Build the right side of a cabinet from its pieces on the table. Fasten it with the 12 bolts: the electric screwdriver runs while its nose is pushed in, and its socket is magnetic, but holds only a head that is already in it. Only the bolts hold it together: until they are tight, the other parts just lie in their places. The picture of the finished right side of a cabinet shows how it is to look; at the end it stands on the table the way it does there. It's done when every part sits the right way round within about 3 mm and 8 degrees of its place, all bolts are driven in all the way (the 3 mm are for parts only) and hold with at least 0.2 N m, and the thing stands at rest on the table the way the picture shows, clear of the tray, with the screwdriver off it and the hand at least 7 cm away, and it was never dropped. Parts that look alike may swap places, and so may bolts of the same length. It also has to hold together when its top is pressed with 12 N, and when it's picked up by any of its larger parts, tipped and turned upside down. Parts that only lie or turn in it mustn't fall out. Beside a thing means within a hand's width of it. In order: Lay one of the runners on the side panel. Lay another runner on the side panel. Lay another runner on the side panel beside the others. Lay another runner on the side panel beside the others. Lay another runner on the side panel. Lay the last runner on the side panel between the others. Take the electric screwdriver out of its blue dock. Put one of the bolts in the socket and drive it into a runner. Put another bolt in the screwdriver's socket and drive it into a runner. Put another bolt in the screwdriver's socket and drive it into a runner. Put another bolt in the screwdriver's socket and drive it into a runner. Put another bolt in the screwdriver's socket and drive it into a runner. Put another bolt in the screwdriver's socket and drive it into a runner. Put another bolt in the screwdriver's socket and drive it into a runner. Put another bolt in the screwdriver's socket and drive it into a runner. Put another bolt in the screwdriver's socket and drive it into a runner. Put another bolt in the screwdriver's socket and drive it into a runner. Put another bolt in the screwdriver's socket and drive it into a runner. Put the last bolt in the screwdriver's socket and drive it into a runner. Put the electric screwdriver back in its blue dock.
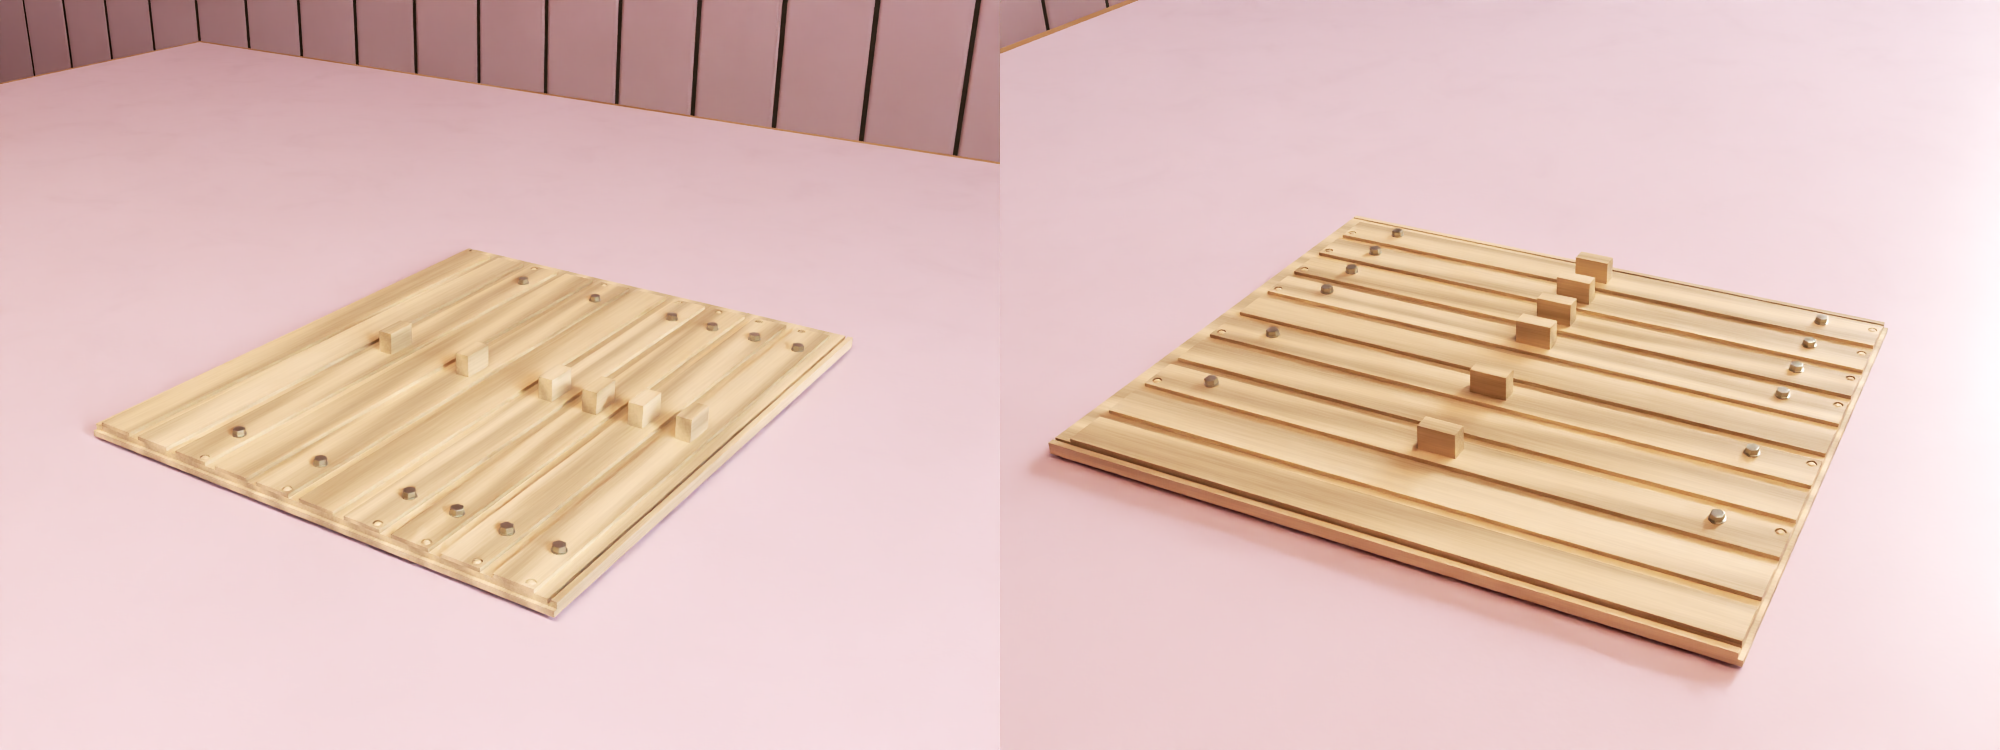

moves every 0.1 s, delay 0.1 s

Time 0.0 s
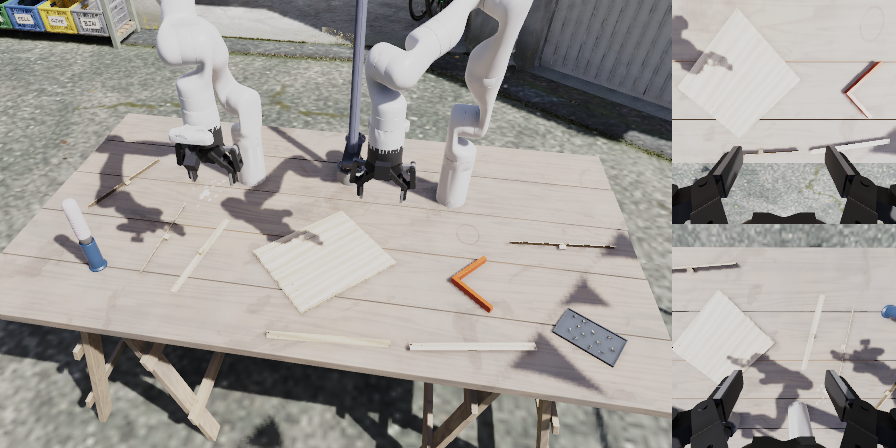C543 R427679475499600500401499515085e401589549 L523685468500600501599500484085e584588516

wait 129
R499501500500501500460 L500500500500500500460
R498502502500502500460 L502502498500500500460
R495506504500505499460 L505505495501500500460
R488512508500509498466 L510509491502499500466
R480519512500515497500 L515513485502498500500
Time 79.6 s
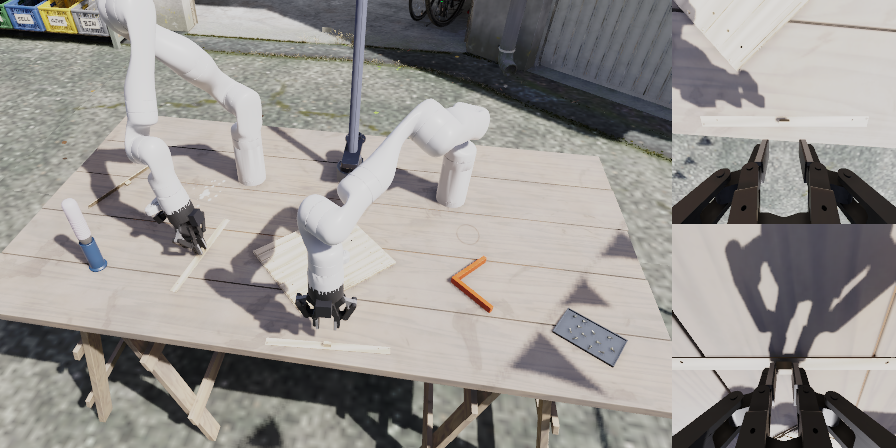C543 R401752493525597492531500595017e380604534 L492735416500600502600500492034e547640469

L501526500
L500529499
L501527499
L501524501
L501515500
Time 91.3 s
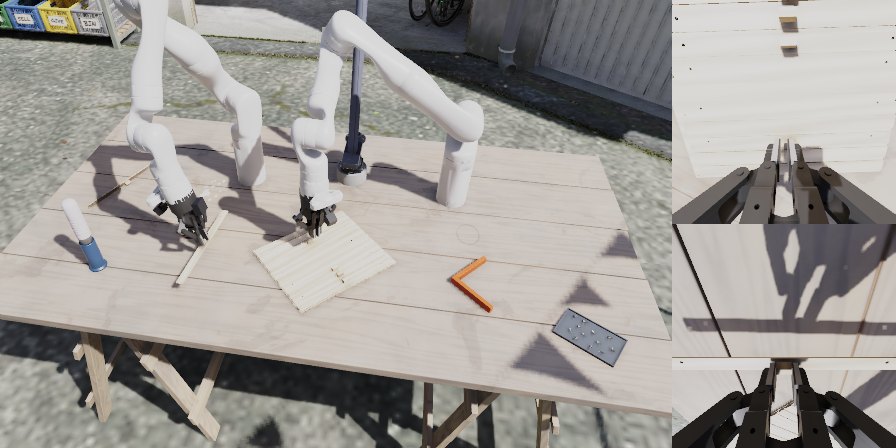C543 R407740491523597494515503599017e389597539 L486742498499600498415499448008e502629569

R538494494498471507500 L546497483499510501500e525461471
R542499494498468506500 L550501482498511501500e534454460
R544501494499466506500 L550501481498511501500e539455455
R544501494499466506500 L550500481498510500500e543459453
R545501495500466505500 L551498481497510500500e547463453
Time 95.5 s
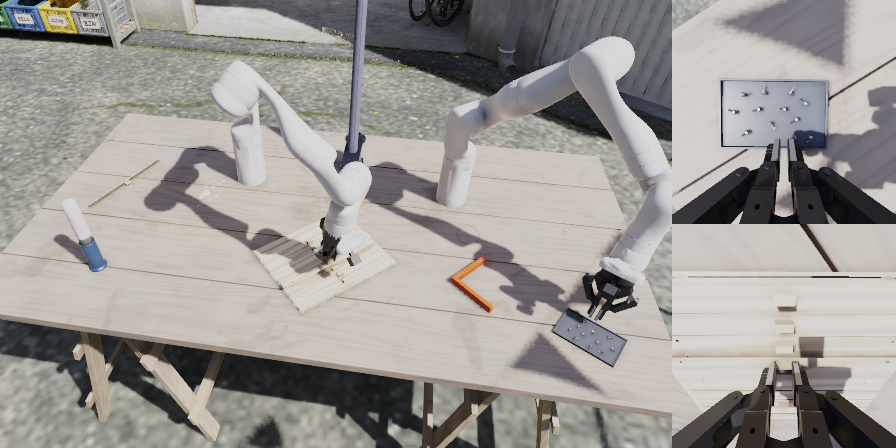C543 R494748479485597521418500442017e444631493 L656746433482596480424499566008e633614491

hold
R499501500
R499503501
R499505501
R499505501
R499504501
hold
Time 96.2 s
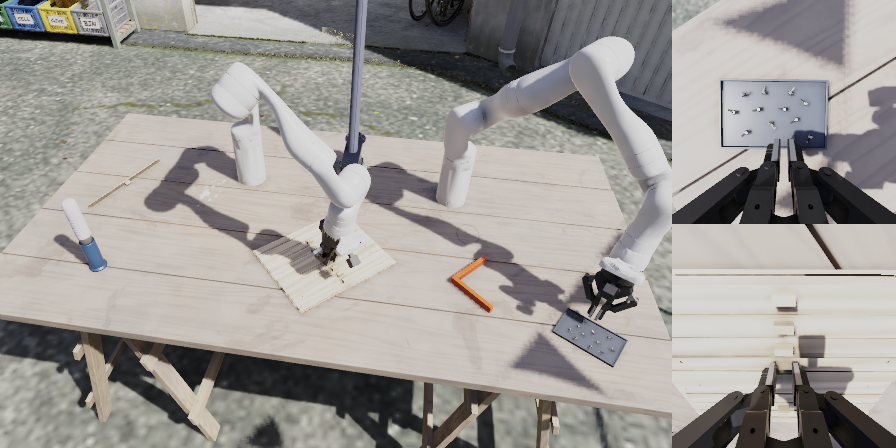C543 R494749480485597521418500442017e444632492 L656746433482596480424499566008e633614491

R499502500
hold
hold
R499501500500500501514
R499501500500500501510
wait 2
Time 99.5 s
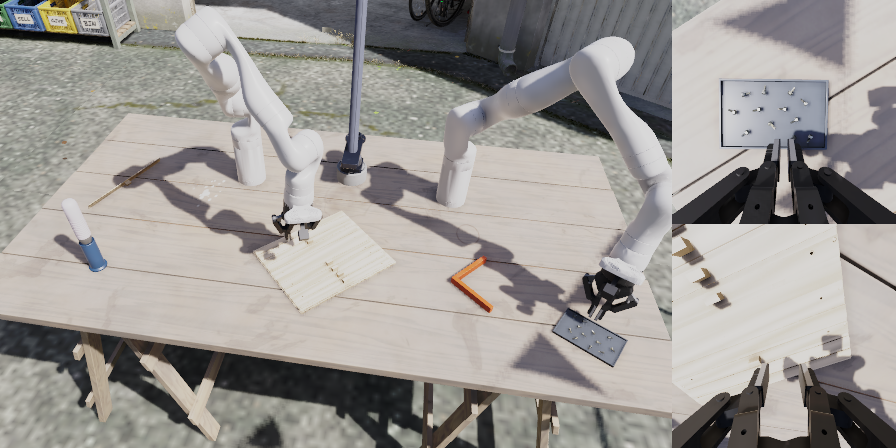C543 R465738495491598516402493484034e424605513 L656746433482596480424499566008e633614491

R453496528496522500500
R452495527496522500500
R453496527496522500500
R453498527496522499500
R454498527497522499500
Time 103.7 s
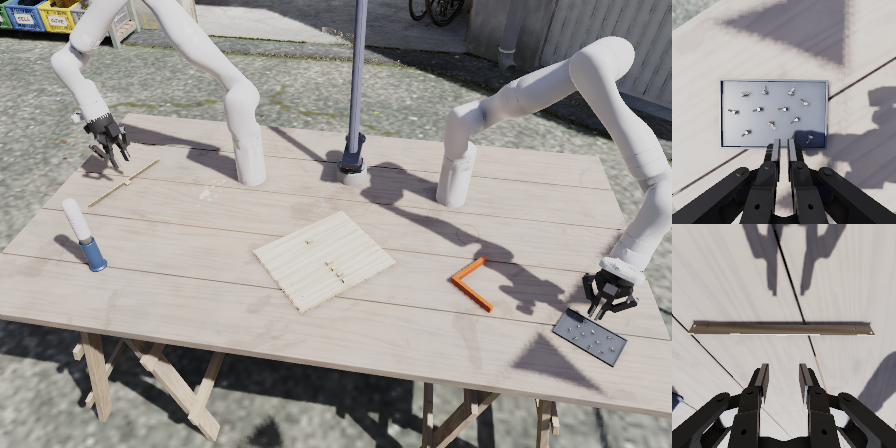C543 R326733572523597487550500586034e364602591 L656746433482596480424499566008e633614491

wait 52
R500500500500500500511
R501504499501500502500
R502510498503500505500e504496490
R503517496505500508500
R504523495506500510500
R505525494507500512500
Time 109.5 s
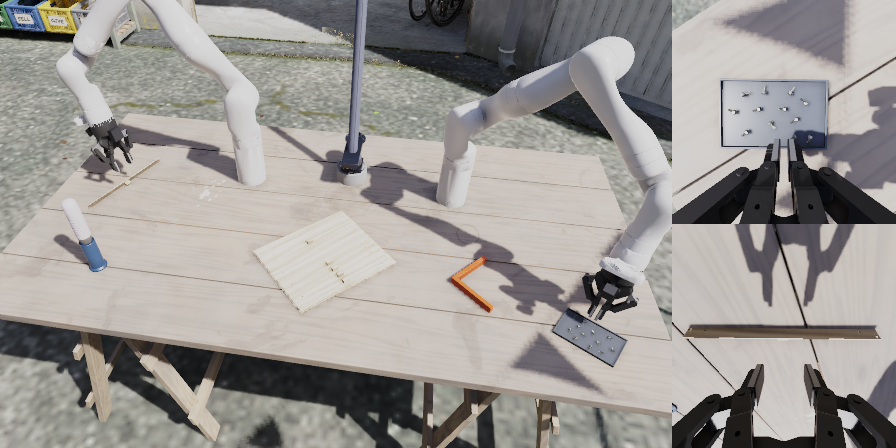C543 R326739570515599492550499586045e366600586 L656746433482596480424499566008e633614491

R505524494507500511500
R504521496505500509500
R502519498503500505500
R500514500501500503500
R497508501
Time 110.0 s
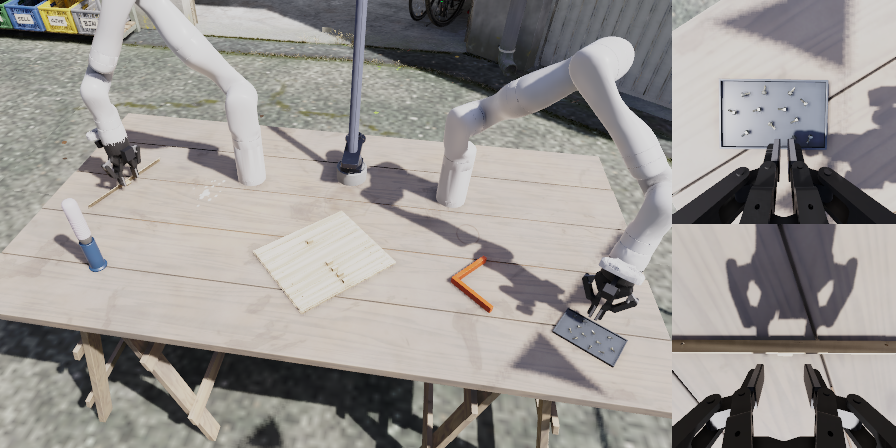C543 R328750568501600500550499586045e364601578 L656746433482596480424499566008e633614491

R497503503500500500500
R495499503
R494498504
R494499504
R494499504
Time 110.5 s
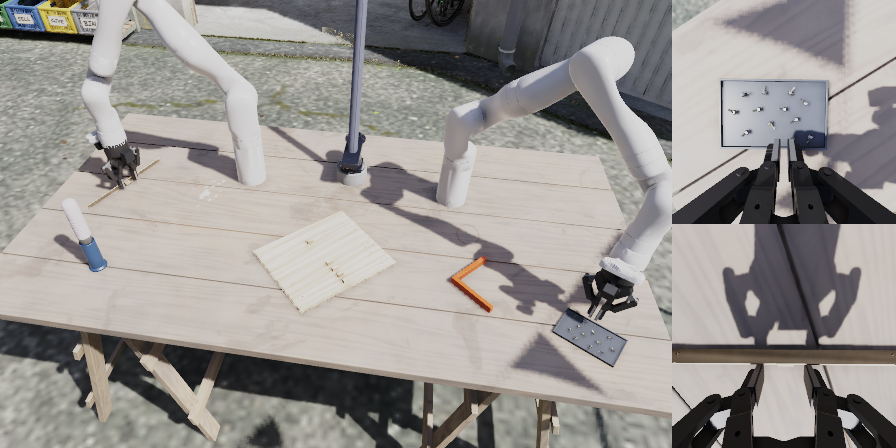C543 R326751570500600500550500586045e363602579 L656746433482596480424499566008e633614491

R494498503
R494498503
R494498503
R495496503
R496493502
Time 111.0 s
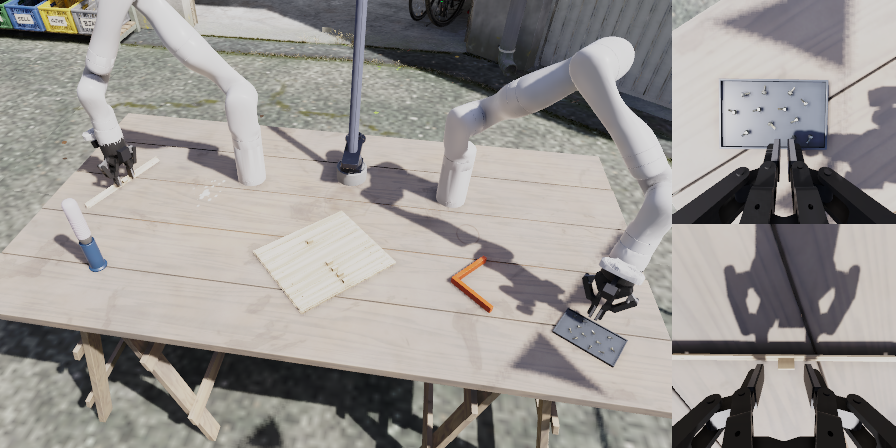C543 R323750571500600500550500586045e362603580 L656746433482596480424499566008e633614491

R497486502499500499500
R497481502498500496489
R496478502496500492500
R496478502494500489500
R495477503493500488500
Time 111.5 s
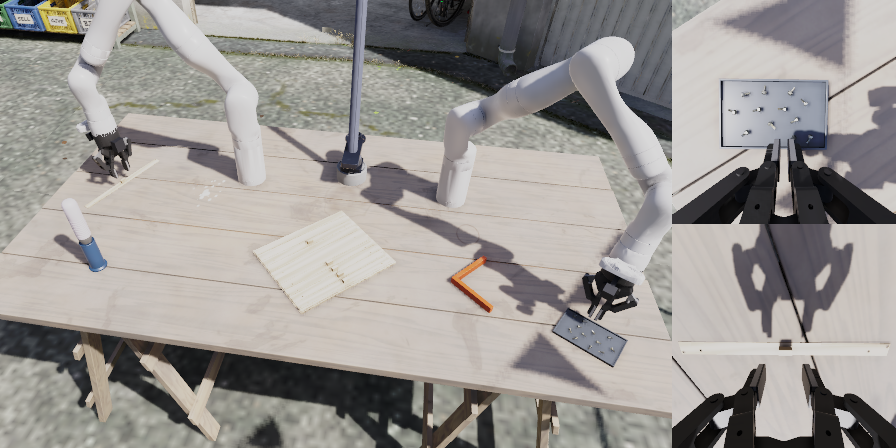C543 R321741573508600496550499586034e364601586 L656746433482596480424499566008e633614491

R496480502493500489500
R497484501494500490500
R498491501496500494500
hold
hold
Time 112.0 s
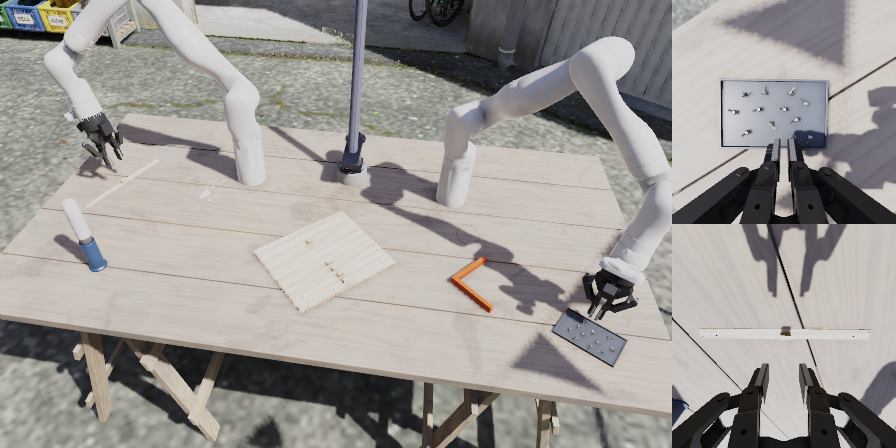C543 R319733574522597487550500587034e361604592 L656746433482596480424499566008e633614491

hold
hold
L500500500
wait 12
R500501500
R500503500
R501509500
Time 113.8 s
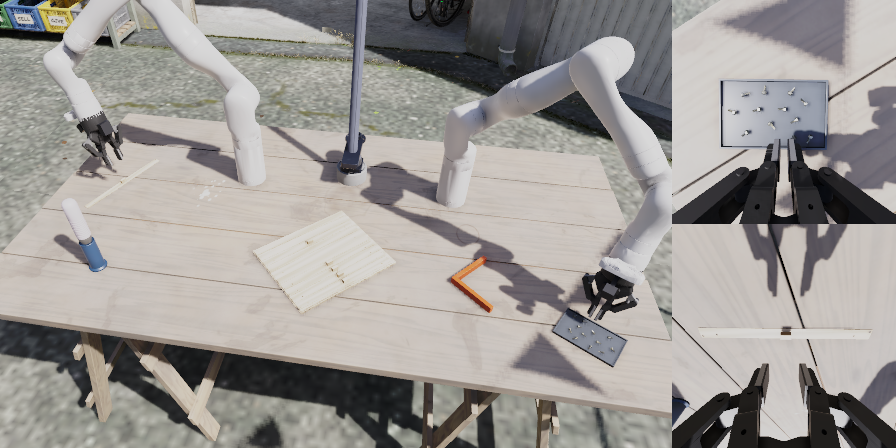C543 R319734574522597487550500586034e361605592 L656746433482596480424499566008e633614491

R501516500
R501523500e488510497
R501528501500501500500
R501528501
R501525501
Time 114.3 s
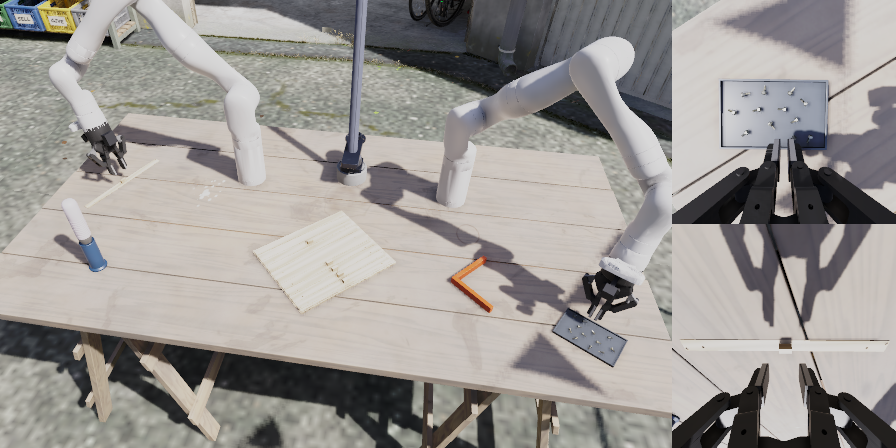C543 R320746574523596487551500586034e354610592 L656746433482596480424499566008e633614491

R500518500
R501512500
R500507500
R500504500
R499502500
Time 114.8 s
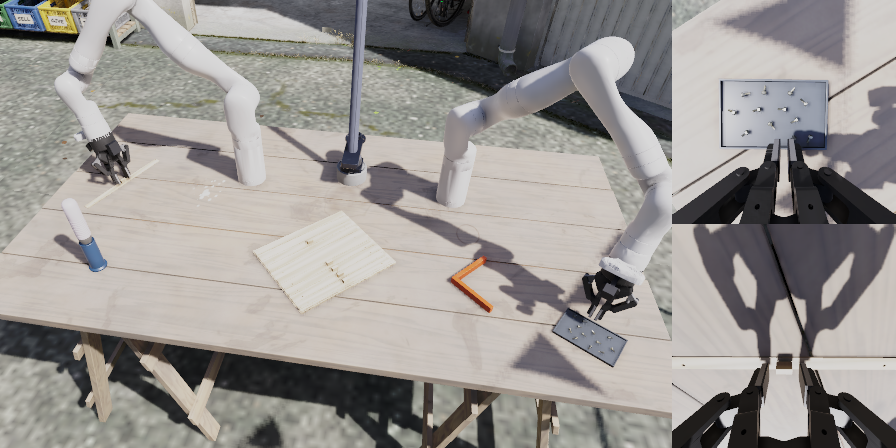C543 R320752574523597487551500586034e351613593 L656746433482596480424499566008e633614491

hold
R500500500500500500466
hold
hold
hold
hold
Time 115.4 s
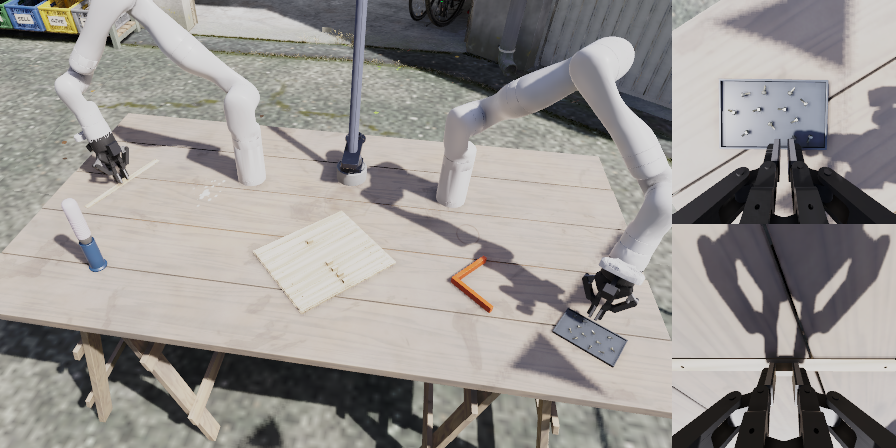C543 R320752574522597487551500586017e351613593 L656746433482596480424499566008e633614491

hold
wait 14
R500498500
R500495500
R500489500
R502484499
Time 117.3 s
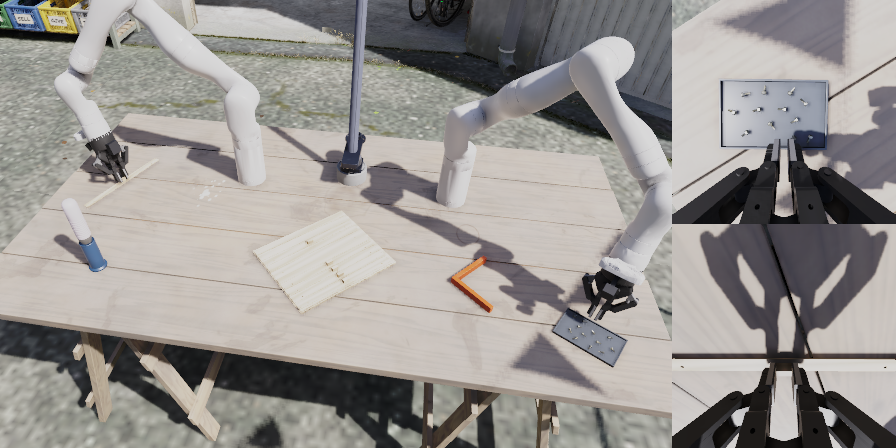C543 R320750574522597487551500586017e352612592 L656746433482596480424499566008e633614491

R506479496
R513478491500501499500
R521480483500502500500
R531486477500502500500
R539492472500503500500
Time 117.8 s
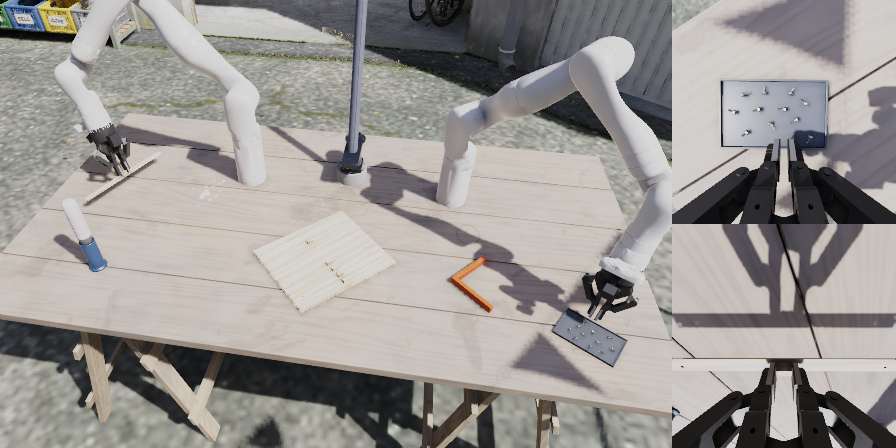C543 R329740567522597486553500585017e362603589 L656746433482596480424499566008e633614491

R543497470500504500500
R545499467500503500500
R546499467500503500500
R546499467500504500500
R545500468500504500500
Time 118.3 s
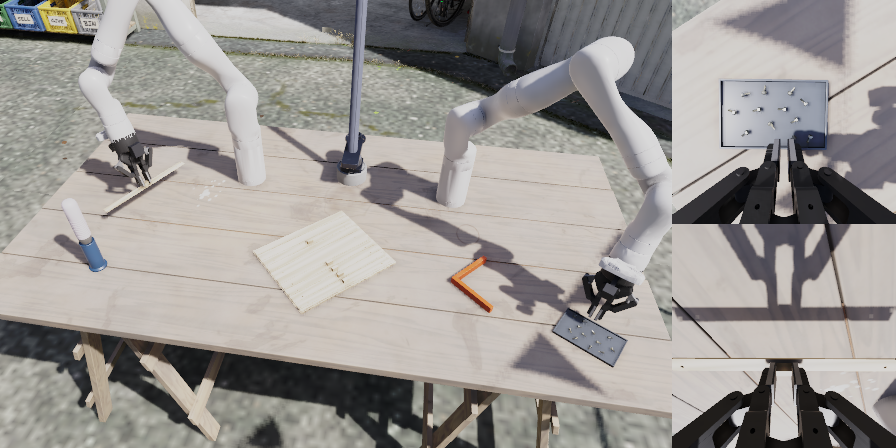C543 R352739550521597485559499581017e373595581 L656746433482596480424499566008e633614491

R544500468500503500500
R544500468500503500500
R545499468499503500500
R546500469499504500500
R545500469499504500500
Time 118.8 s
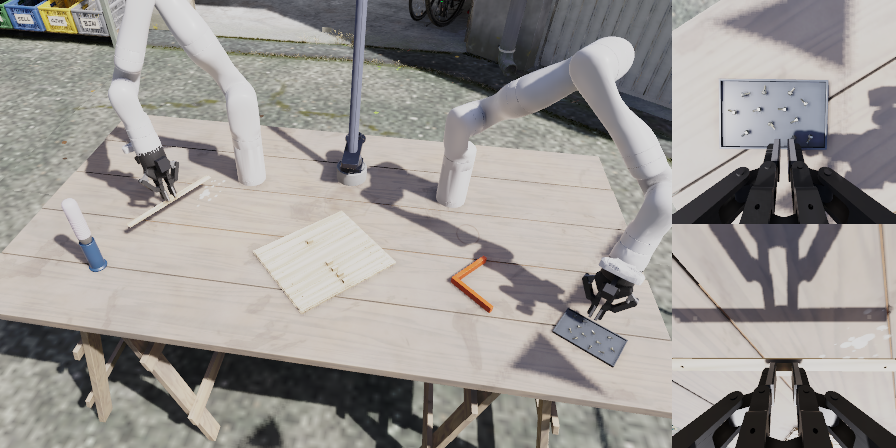C543 R376740534520597484564499577017e382591571 L656746433482596480424499566008e633614491

R546500469500503500500
R546499471500503500500
R548499474499504500500
R549499477499504500500
R551499479499503500500
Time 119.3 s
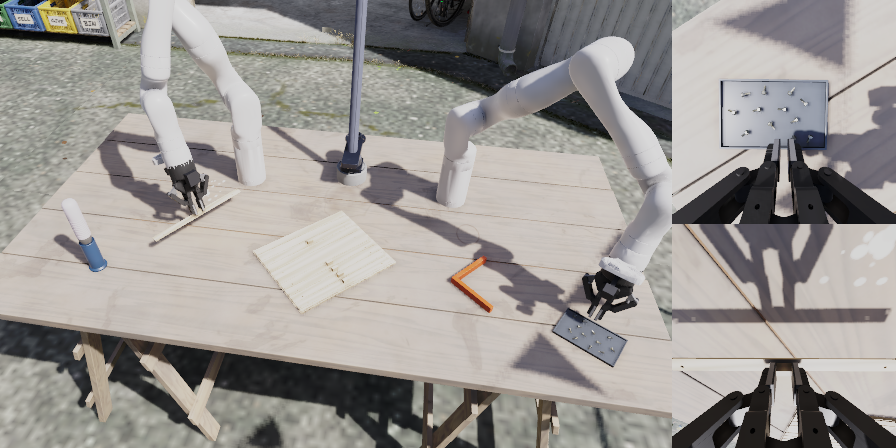C543 R401740519519597483569499573017e392589560 L656746433482596480424499566008e633614491

R551499481499503500500
R551500483499503499500
R549500483499503499500
R548501483500503499500
R546500484500503500500
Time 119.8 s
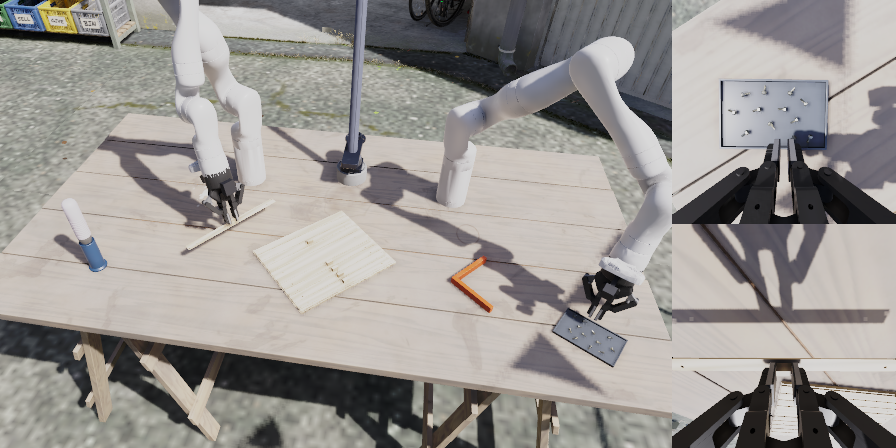C543 R427740510518597482573499568017e406588548 L656746433482596480424499565008e633614491

R543499485499503500500
R541498485499503500500
R540499486
R540499487500502500500
R541499488500503500500
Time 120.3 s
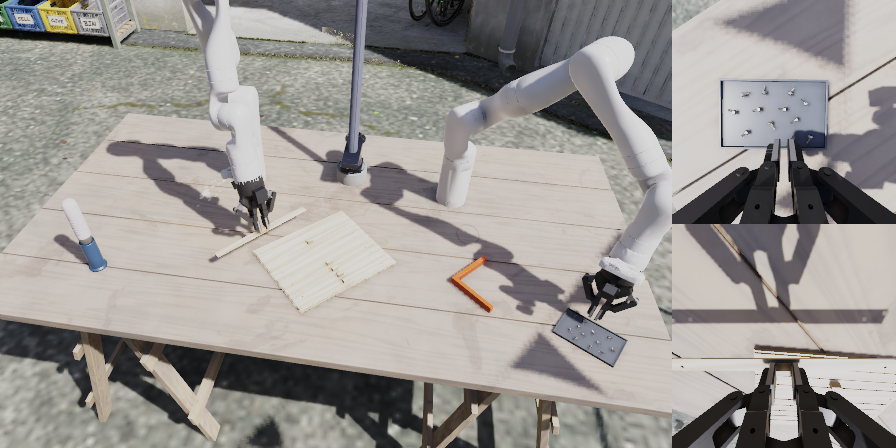C543 R449740502517597481576499565017e426588541 L656746433482596480424499565008e633614491

R542499488499503500500
R542500488499503500500e545504501
R545500486500503500500
R547500485500503500500
R544504486500502500500
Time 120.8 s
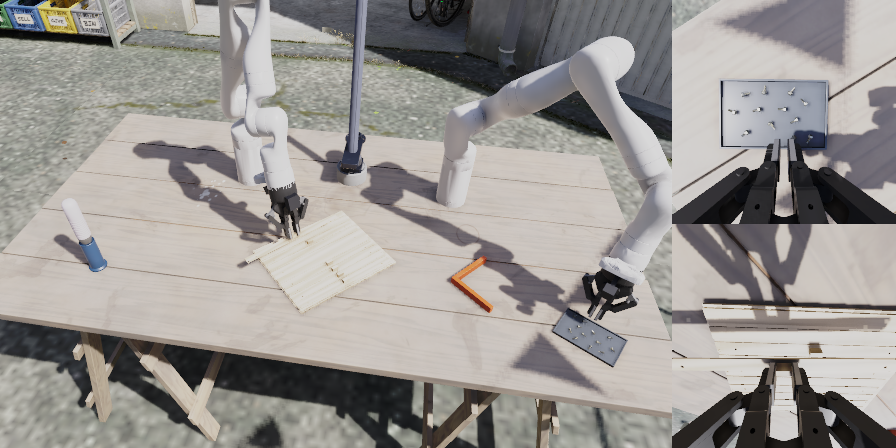C543 R472740495516597480580499560017e450591542 L656746433482596480424499566008e633614491

R539507489499502500500
R529511492
R519513495
R509514498500501499500
R504511499
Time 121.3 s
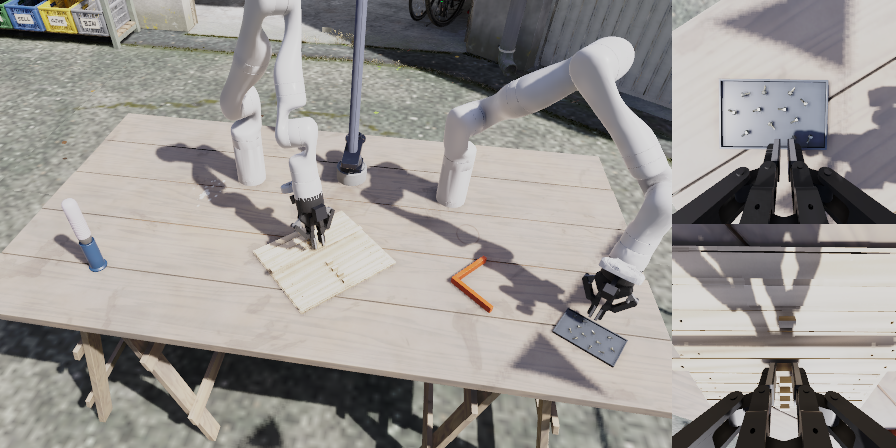C543 R485746491515597479582499558017e462596538 L656746433482596480424499566008e633614491

R500508500
R500504501
hold
hold
hold
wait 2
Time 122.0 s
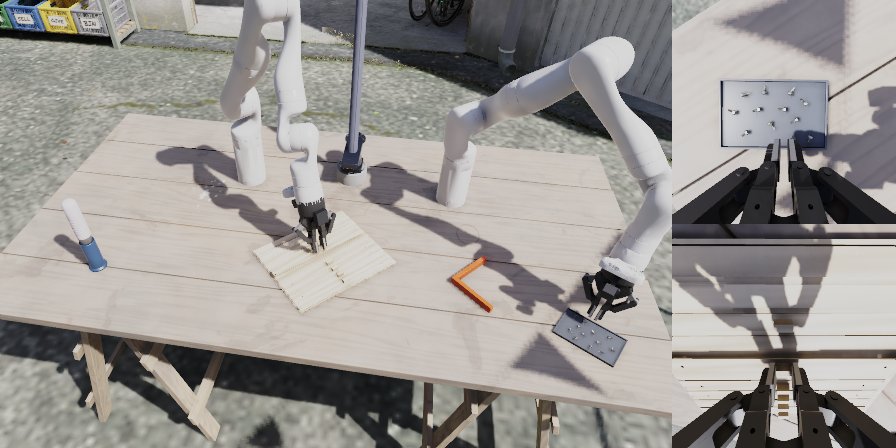C543 R485748491516596479582499558017e461598535 L656746433482596480424499566008e633614491

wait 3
R500501500
R500502500
R499504499
R499505499
R500505499
R501503500
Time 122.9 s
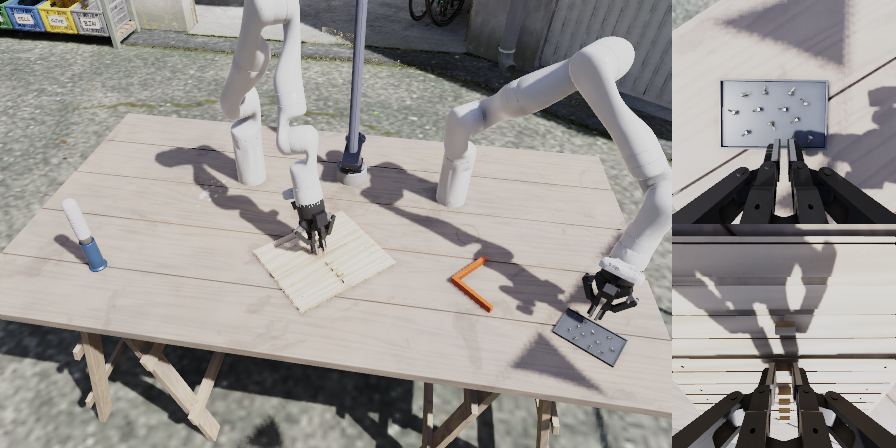C543 R485750491516596479582499558017e461599532 L656746433482596480424499566008e633614491

hold
R499501500
hold
R500501500500500500514
R500500500500500500510
hold
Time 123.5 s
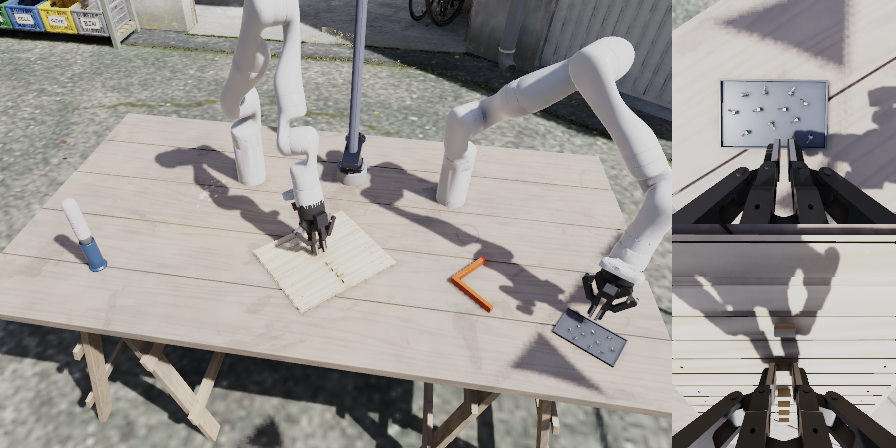C543 R485750491516596479582499558027e461599532 L656746433482596480424499566008e633614491

hold
R500500500
hold
hold
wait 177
R500499500 L500500500501499500500
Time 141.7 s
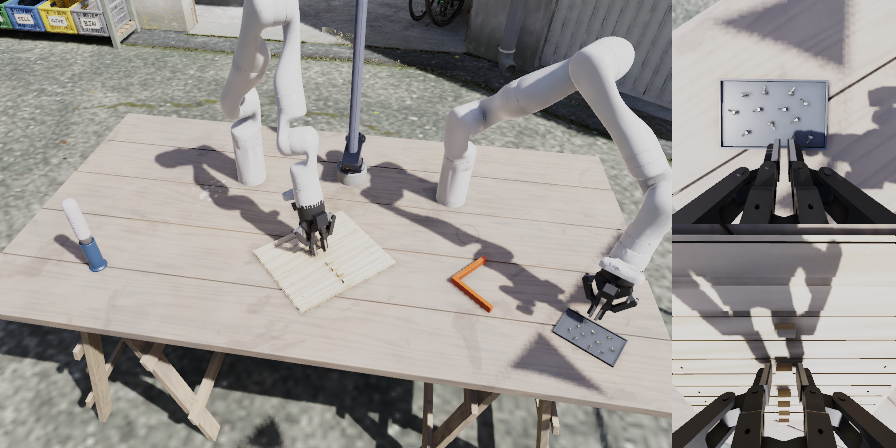C543 R485750491516596479582499558027e461599532 L656746433482596480424499566008e633614491

R499497500 L500500500502497500500e492500494
R499491500 L499500500504493499500
R497486500500499501500 L499500501507488499500
R492479500500498502500 L499500501510482498500e470506477
R484476500500496503540 L500501501512478497500e458512468
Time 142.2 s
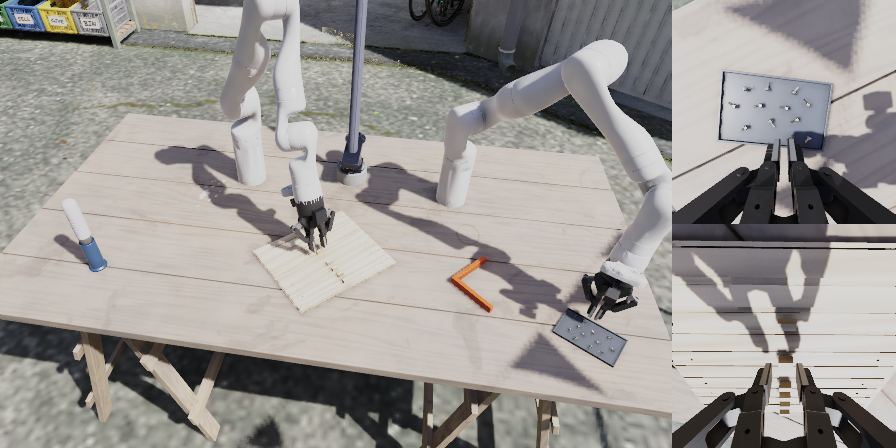C543 R483745491515597479581500559027e461596539 L656746433486598487414495551008e625615485

R475476499500494504540 L498502499513476495500e450519463
R465479499500492506540 L500502500513474494500e450525463
R456482497500489507500 L499503499511476494500
R449484497501488508500 L499504499509480494500
R445486497501487509500e482493507 L499506500507486496500
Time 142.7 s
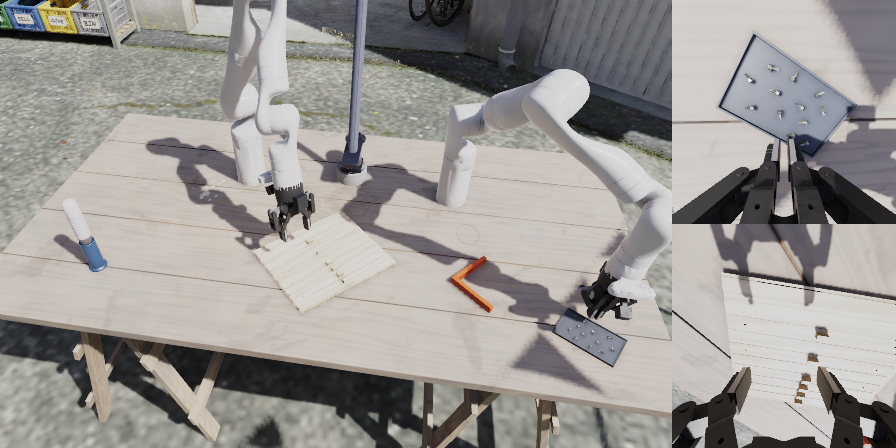C543 R464733490509598481569508572071e451589548 L656747433498600504400497509008e604625470

R445487496501487509500 L499505500505491497500
R445488496502487509500 L502504501503495498500
R446488495502487509500 L499503500
R446487496502487509500 L500502501
R445486497502487509500
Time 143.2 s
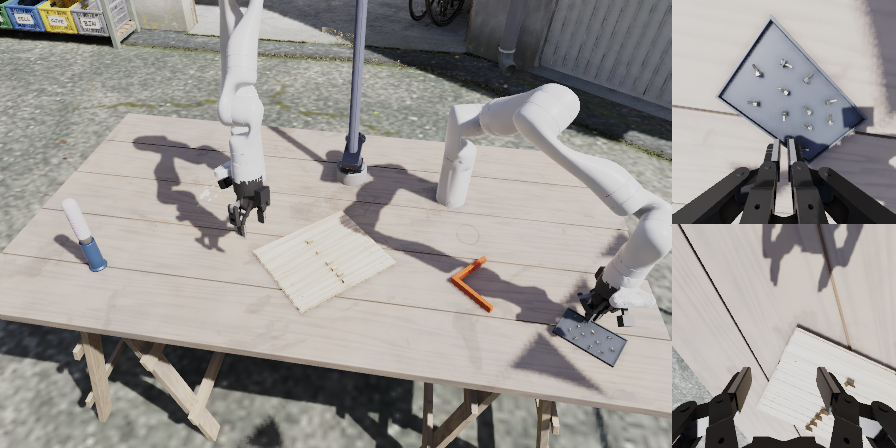C543 R436726488498599484548515586071e441586550 L655749433500600509400500500008e602629467

R445486497502487509500
R445487498503487508500
R445488498504487508500e490500498
R445487497503487509500
R446487497504487509500
